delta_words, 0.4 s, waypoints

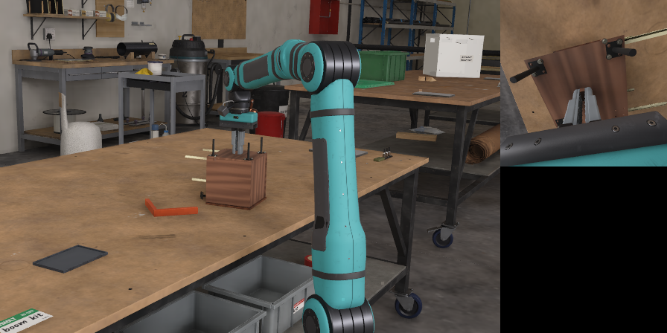R -26 387 2032, 0 100 1, -93 0 36, 7. Base. Camera 555, 1 21 98, 100 -3 0

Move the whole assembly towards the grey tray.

R right 2 up 3 cw 1 close 7 B500500500
